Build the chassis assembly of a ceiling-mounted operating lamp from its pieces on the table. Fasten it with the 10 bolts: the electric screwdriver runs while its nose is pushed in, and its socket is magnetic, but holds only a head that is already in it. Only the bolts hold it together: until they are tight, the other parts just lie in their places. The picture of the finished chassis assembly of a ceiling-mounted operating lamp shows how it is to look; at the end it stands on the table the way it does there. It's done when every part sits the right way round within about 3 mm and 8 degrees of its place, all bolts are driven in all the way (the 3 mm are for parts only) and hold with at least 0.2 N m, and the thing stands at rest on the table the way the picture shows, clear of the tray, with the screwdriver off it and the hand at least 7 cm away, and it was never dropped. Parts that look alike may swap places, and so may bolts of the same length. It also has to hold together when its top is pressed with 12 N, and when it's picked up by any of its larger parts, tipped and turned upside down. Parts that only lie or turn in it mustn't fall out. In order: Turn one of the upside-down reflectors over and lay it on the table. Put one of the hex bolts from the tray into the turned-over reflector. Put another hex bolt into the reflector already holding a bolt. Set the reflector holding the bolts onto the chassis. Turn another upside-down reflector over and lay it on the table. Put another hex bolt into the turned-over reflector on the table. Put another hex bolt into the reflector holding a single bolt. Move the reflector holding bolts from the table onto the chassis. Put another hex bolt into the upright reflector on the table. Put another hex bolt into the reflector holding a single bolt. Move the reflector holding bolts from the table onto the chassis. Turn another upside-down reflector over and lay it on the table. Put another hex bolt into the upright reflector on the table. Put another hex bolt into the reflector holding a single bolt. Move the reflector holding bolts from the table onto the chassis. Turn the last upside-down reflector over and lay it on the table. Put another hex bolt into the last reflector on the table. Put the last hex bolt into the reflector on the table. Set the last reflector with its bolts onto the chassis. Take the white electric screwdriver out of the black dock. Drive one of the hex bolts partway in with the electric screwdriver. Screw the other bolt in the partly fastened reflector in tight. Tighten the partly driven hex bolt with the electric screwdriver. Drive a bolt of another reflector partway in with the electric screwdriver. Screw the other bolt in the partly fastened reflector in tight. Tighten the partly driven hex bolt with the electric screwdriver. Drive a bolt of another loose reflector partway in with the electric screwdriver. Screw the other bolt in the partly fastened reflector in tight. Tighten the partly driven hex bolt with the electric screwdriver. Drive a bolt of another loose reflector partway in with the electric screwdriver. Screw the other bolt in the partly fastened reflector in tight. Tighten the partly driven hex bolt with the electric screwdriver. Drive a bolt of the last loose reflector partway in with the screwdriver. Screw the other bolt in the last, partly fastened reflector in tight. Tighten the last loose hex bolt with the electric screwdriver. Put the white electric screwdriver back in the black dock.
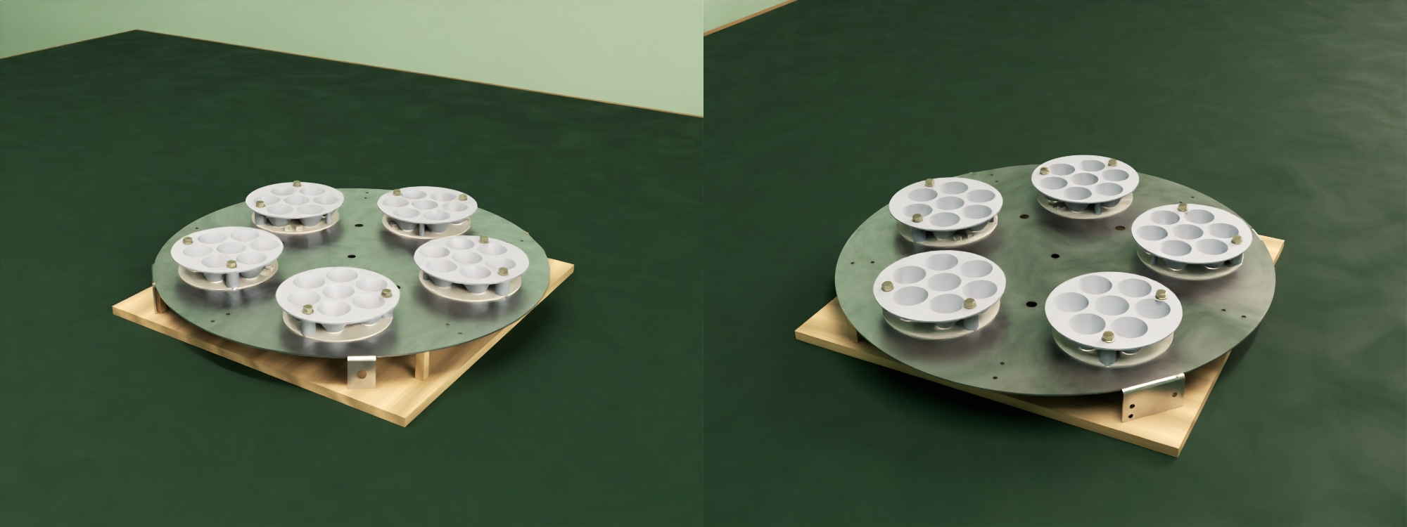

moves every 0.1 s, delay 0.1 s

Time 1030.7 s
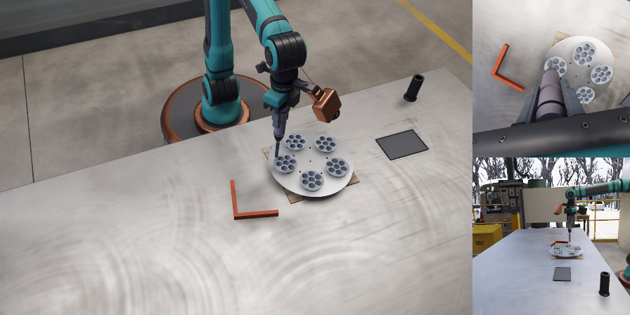C551 R535706450503600497560500580033

hold
hold
hold
hold
hold
hold
R499498501
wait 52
R500500500
R500502500
R500502500
R499501501
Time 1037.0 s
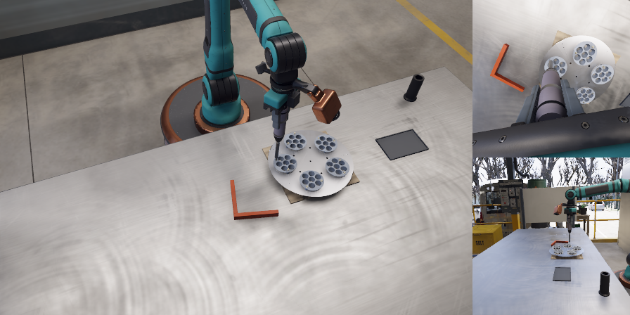C551 R535707450503600497560500580033

R499501501
R499501501
hold
R499500501
